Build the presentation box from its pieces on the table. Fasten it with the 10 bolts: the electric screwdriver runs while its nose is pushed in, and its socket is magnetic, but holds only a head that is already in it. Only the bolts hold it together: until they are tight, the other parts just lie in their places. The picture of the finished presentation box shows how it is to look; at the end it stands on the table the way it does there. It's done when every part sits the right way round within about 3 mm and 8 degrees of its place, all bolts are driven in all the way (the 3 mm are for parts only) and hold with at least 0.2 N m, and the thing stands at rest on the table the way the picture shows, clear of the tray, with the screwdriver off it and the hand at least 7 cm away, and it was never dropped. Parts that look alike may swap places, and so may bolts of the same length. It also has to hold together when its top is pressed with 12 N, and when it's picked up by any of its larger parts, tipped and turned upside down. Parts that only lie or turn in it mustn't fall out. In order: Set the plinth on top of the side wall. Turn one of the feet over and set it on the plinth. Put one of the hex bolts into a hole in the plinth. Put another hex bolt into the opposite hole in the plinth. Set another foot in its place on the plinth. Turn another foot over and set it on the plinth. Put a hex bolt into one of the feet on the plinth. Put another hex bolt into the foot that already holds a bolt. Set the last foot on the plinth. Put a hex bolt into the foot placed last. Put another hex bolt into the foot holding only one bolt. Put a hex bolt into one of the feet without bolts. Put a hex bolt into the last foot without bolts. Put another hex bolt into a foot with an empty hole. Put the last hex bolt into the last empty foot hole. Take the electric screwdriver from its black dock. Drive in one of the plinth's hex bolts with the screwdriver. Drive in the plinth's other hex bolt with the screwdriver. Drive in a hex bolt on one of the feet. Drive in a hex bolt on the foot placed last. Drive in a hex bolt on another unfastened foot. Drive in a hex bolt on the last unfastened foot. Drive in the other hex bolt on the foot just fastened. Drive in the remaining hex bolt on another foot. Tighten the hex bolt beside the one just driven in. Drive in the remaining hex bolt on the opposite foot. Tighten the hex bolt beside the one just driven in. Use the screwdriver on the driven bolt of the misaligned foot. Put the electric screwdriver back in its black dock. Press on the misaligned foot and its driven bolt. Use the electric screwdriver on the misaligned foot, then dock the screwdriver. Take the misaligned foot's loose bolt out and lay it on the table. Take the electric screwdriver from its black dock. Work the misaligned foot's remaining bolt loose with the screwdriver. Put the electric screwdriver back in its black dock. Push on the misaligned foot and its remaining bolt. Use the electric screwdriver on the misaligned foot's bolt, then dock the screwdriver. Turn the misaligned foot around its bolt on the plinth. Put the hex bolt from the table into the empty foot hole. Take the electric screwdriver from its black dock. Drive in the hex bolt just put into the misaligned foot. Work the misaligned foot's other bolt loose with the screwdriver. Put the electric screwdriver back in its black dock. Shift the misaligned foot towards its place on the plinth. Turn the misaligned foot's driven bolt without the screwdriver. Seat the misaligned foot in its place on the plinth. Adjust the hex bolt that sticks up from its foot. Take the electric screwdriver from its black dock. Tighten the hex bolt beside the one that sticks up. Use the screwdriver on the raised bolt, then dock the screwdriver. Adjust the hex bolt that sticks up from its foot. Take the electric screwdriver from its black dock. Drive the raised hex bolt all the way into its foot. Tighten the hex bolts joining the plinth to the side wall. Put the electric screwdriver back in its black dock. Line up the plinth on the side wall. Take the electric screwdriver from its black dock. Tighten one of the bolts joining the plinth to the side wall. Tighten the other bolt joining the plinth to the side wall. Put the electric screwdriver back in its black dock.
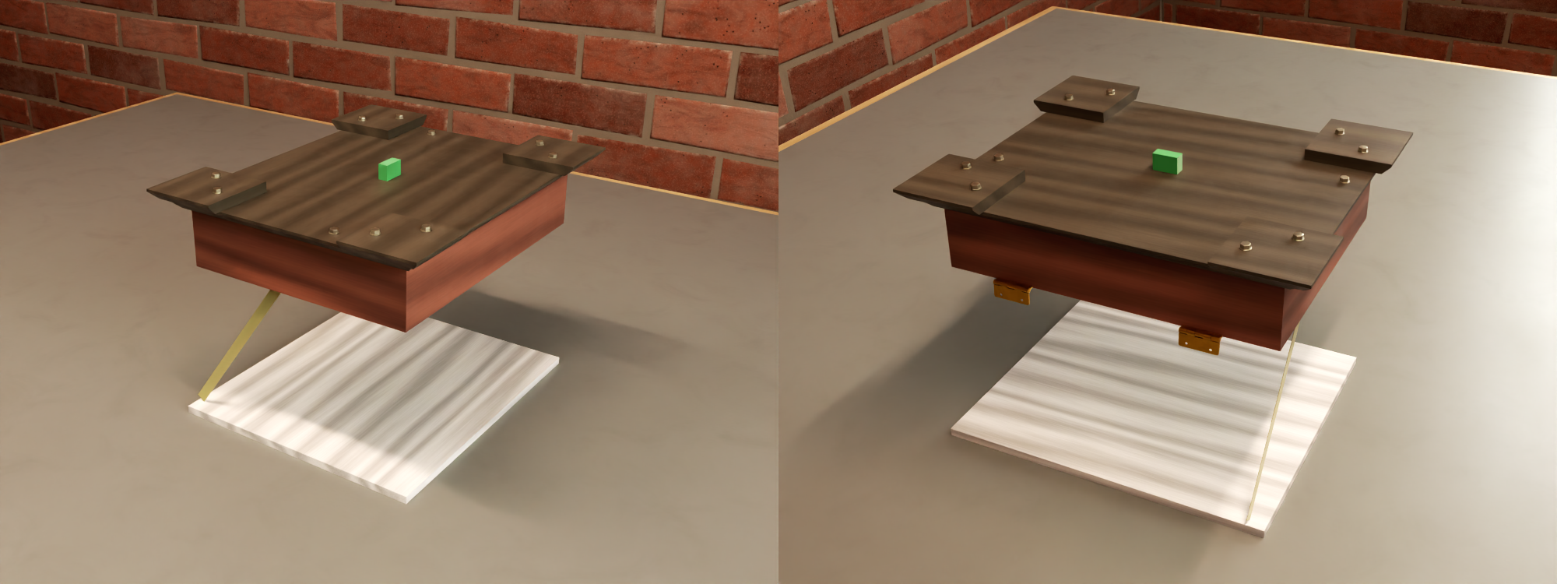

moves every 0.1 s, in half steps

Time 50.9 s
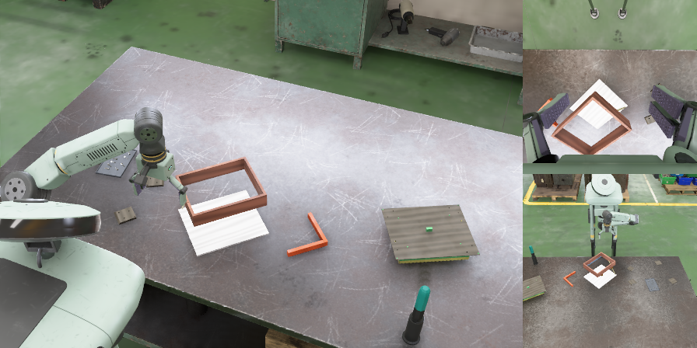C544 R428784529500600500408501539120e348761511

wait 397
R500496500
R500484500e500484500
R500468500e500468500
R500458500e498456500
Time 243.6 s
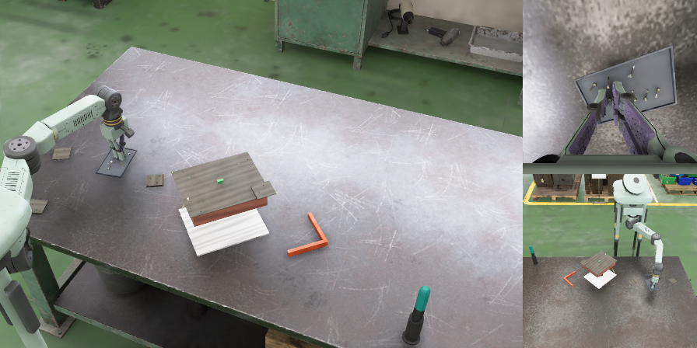C544 R366853651500600500445500416007e319787574

hold
R500498502
hold
R502498500
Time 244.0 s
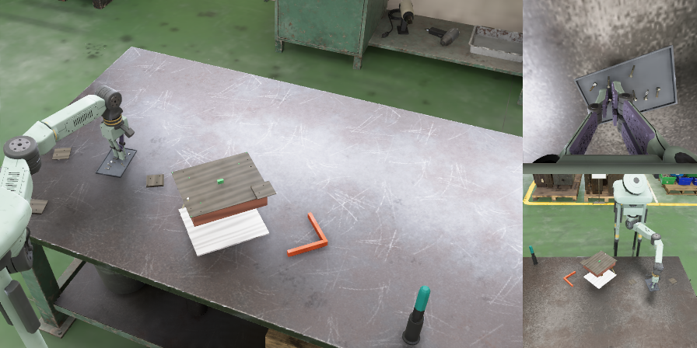C544 R366853651500600500445500416006e319787574

R502504498
R500504500
hold
hold
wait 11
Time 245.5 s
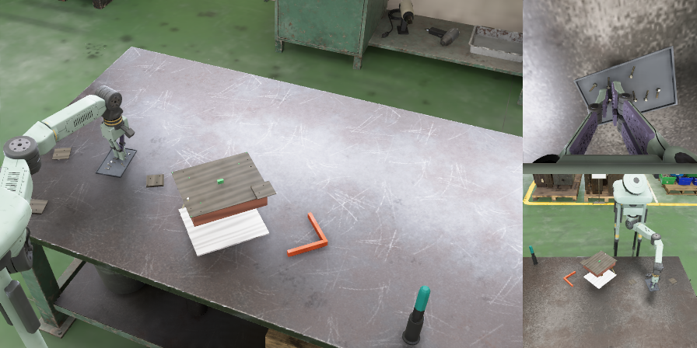C544 R366853651500600500445500416006e319787574

R498494500
R500484500
R509468494497498496500
R522458488495498493500
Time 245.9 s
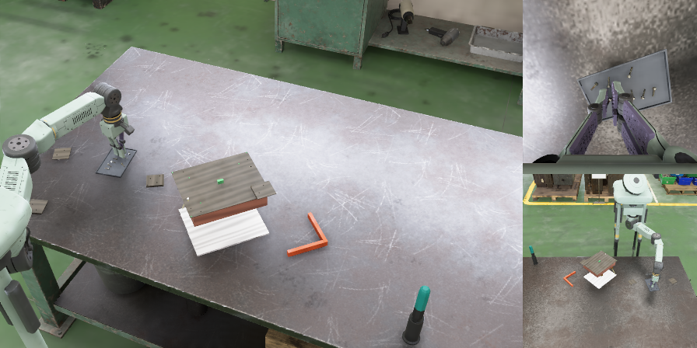C544 R368849650502600499446500416006e319786574

R539450481490498490500
R558446472487496486500
R573448463482494481500
R582452458480494477500
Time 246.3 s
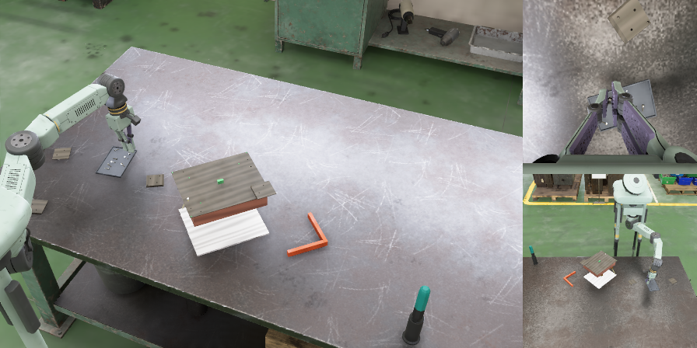C544 R380838644513599489448498414006e322783574

R590452456479494475500
R592452456479494475500
R590450456478494475500
R590452454478496475500
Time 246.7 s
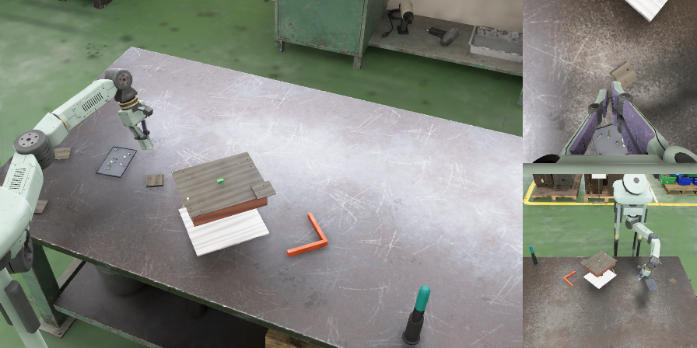C544 R398828634530592476451493413006e329782575

R590452454478496475500
R588452455478494475500
R590452454478494475500
R590452456478494477500
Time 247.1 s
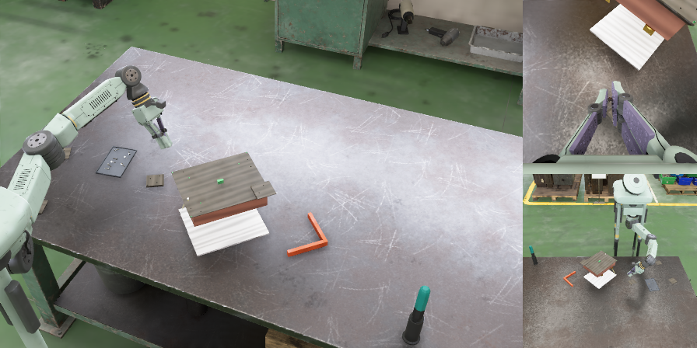C544 R417817625546581463453487413006e336783575

R592450458478496477500
R592450458478496477500
R592450456476496476500
R592450456476494476500
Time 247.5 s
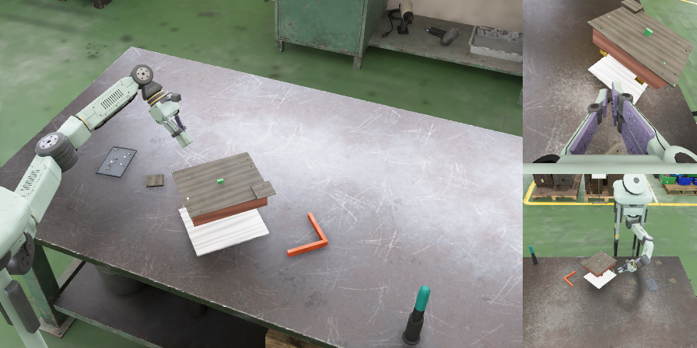C544 R436807615559566453453480414006e345784574

R588452458476494478500
R590452454476496478500
R591460452476496478500
R591470452478496477500
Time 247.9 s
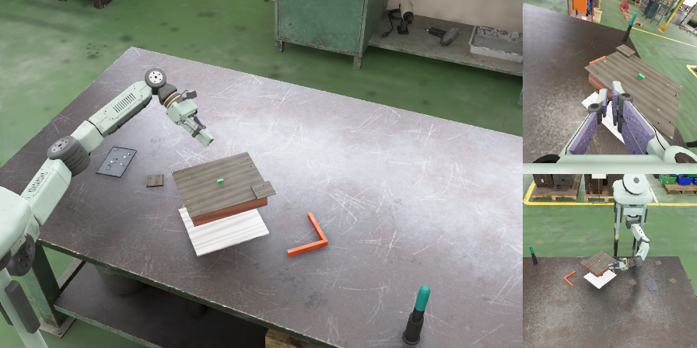C544 R454798606569547445452473417006e353787573

R593480454476496476500
R593488454476498476500
R592496454476498478500
R588502456478498479500
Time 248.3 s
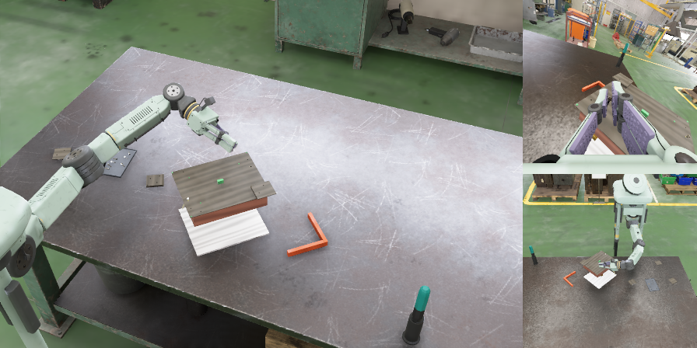C544 R473796596575526439448466421006e363794570

R575512463481498483500
R558522472485498486500
R538530483490498491500
R519528493
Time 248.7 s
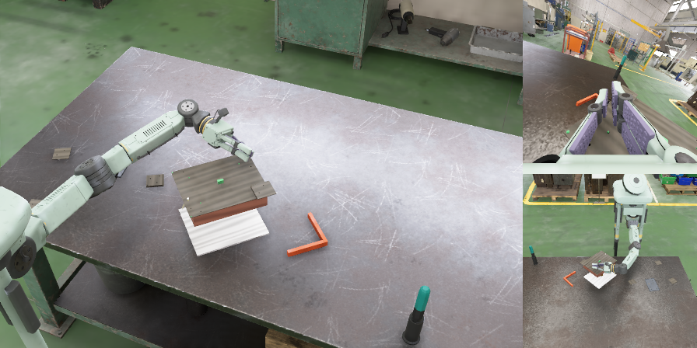C544 R484800591577514438446463424006e371800567

R506522497
R502514498
hold
hold
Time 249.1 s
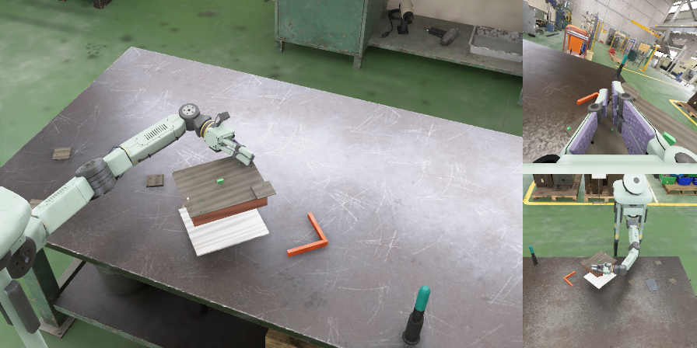C544 R484803591578514438446463424006e372802566

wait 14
R500502500
R500506500
R500508500
R500508500
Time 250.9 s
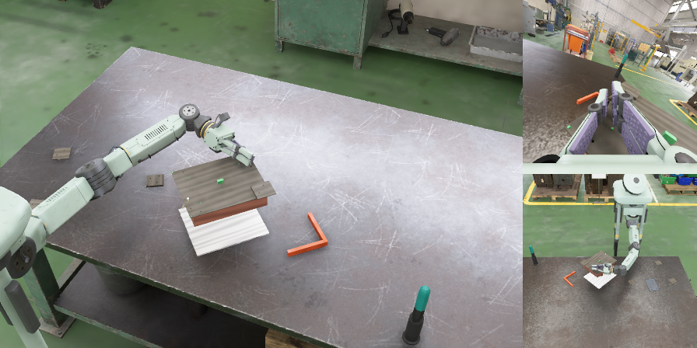C544 R484804590578514438446463424006e372803566

R500508500
R500506500
R500504500
R500504500
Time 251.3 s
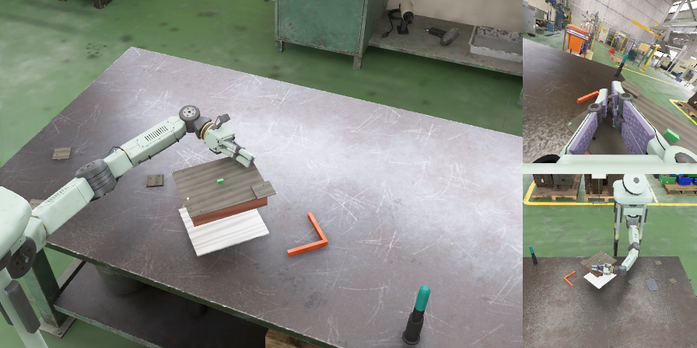C544 R484805590578514438446463424006e372803566

hold
R502504500
hold
hold
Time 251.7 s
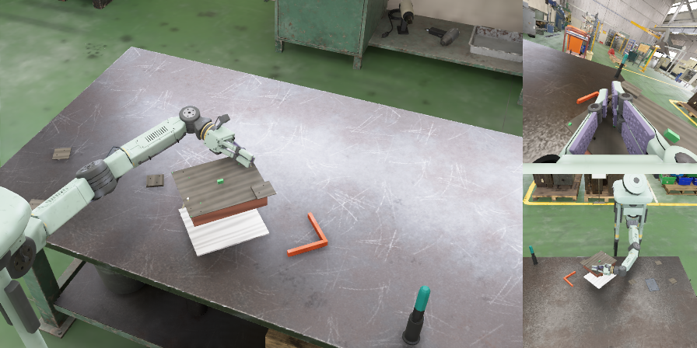C544 R484805590578513438446464424006e372803566

R500504500
hold
hold
hold
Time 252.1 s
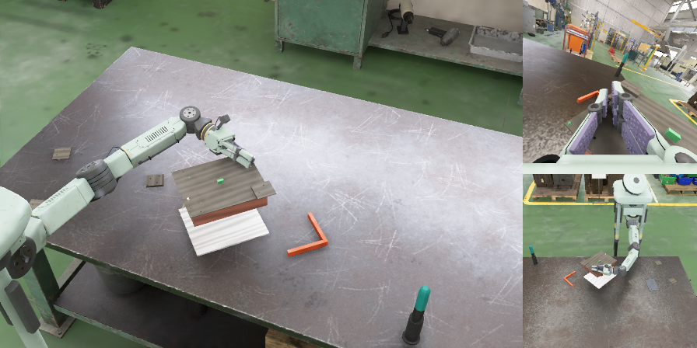C544 R484806590577514438446463424006e372803566

hold
hold
hold
hold
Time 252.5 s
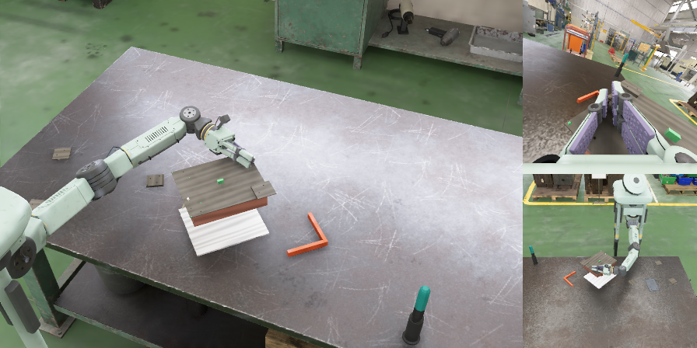C544 R484806590577514438446463424006e372803566

hold
hold
hold
R500502500
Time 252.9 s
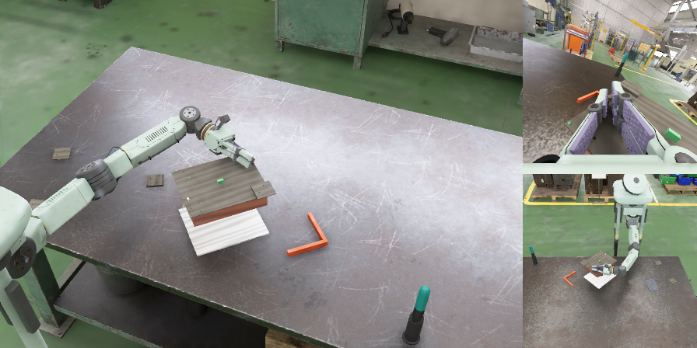C544 R484806590577514438446463424006e372803566

hold
hold
hold
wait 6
R500500502500500500514
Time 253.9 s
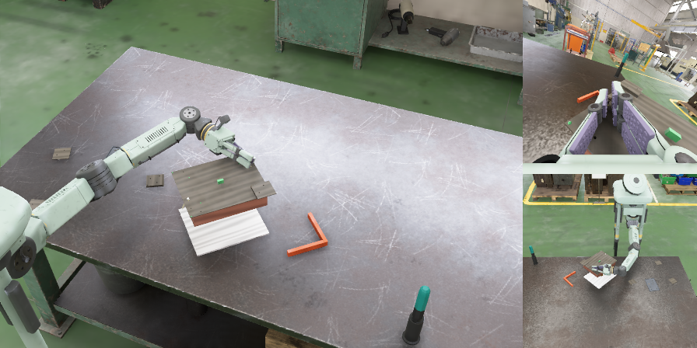C544 R484806590577514438446463424006e372804566

R500500502500500500505
hold
hold
hold
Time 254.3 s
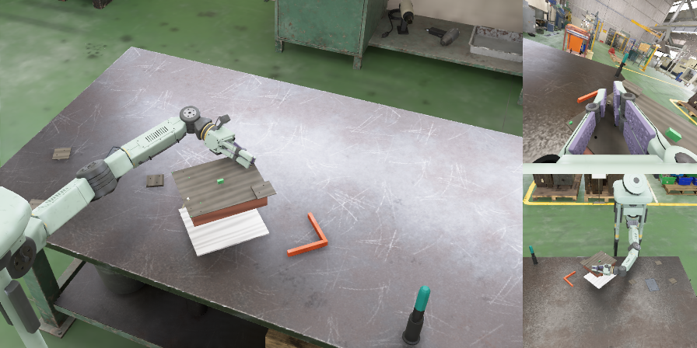C544 R484806591577514438446463424011e372803566

hold
hold
hold
hold
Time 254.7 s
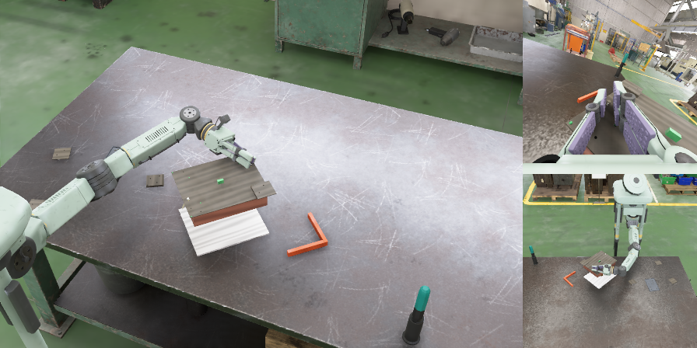C544 R485806591578514438446463424011e372803566

hold
hold
hold
hold
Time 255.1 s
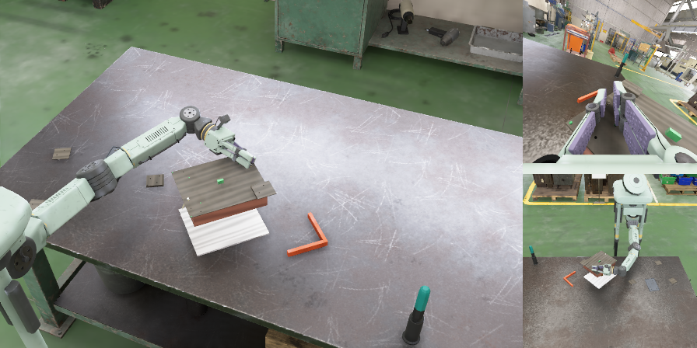C544 R485806591578514438446463424011e372803566

hold
hold
hold
hold
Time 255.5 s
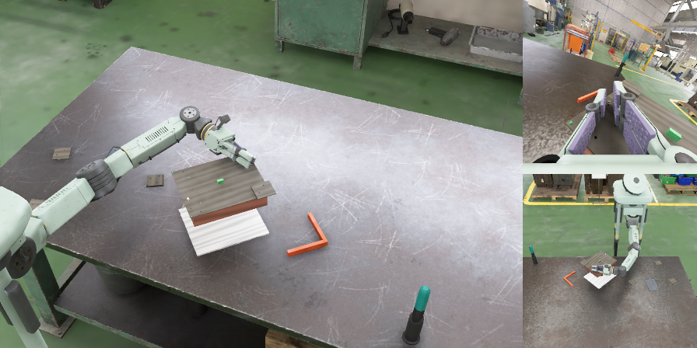C544 R485806591578514438446463424011e372803566

hold
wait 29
R500492498
R498482498
R492470499
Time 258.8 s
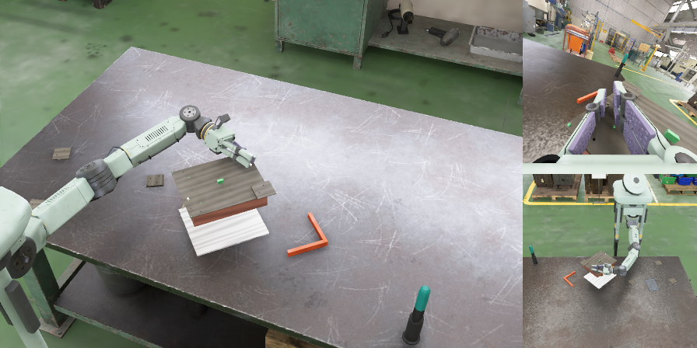C544 R484804590578514438446463424011e372803566

R484460501502500502540
R464456500503500508540
R443460500506500511540
R419468500509498515540
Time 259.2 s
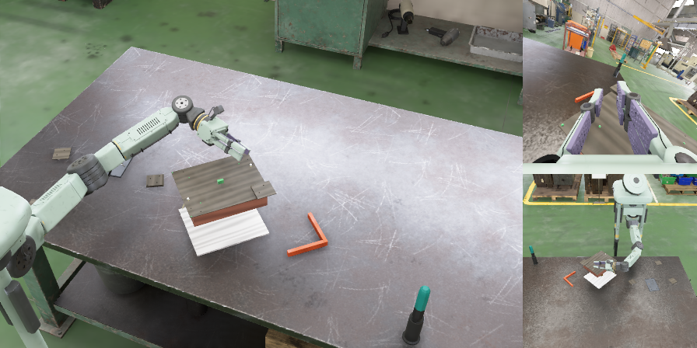C544 R478796590577519439448463423027e363801570

R402476499511500518540
R392482498512500520538
R392484498512500520500
R392490496512500520500
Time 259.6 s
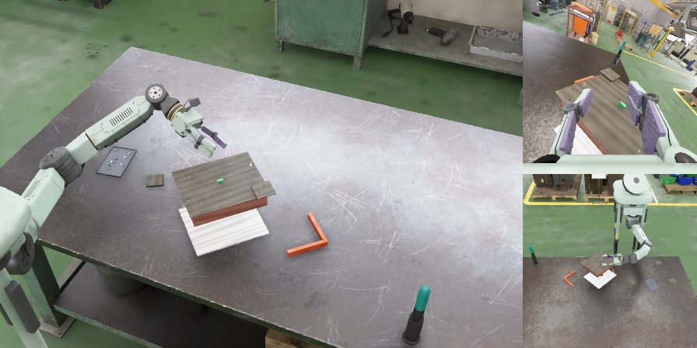C544 R457792590574534442454463419063e342798575

R390494497512502522500e409468503
R392504498512502522500
R394514498512500522500
R396524498512500520500
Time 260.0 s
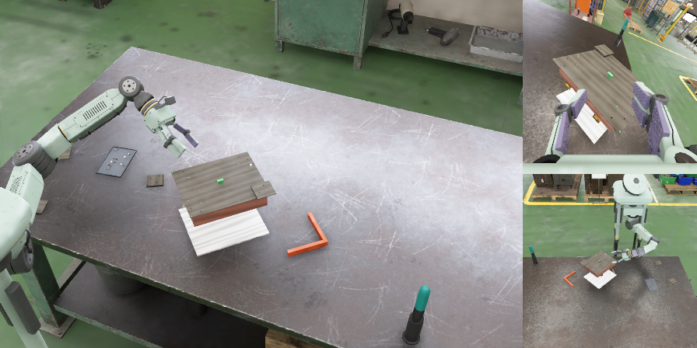C544 R435792590569549447460464416074e323793575

R394534498512500522500
R398542499512500522500
R398544497512500522500
R398544497514500520500
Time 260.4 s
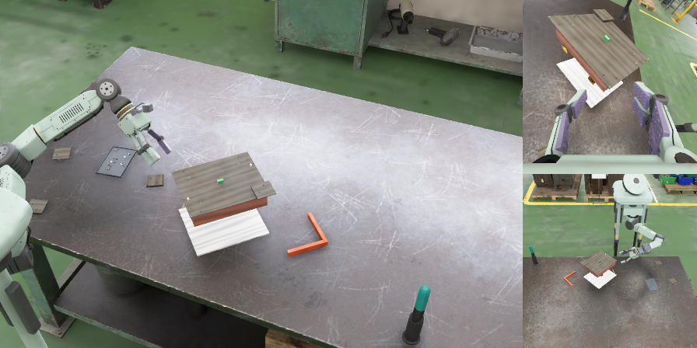C544 R414800589561564452466466412074e306792571

R398542497514500520500
R396542500512498522500
R396542498512498522500
R396542500514500522500
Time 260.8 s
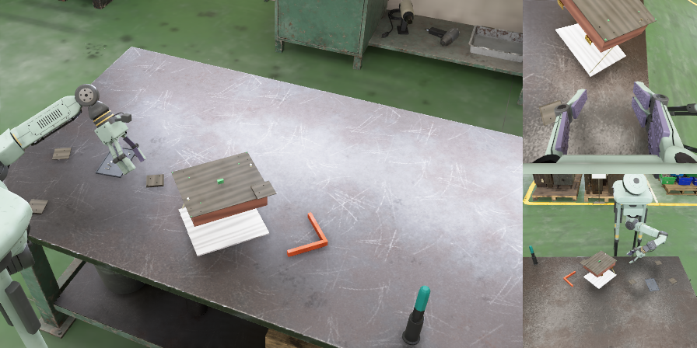C544 R393809589552575460472471409074e291791564

R396542500514500522500e436486460
R398540499512498520500
R398540497512498520500
R398540497512498520500
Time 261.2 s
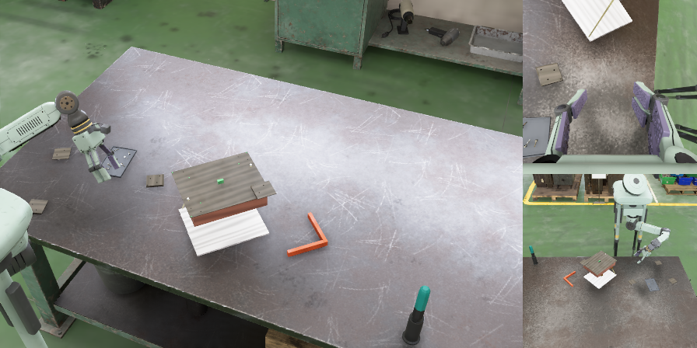C544 R372817589541585468477476406074e278790556

R396542498514498522500
R400540499514498522500
R398538499514498522500
R400536499514498520500
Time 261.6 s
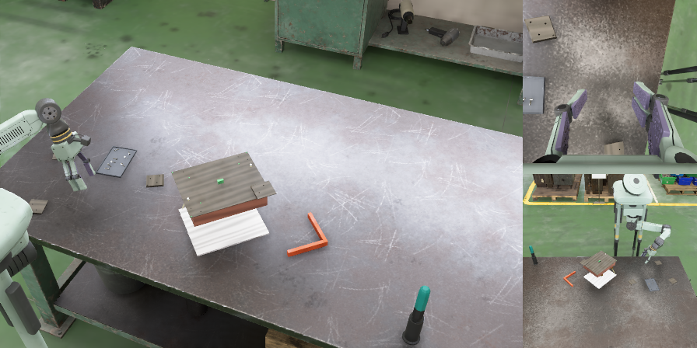C544 R351826589529593478482483403074e267789545

R398540499514496520500
R400540499514496520500
R396544500514498520500
R396542498514498520500
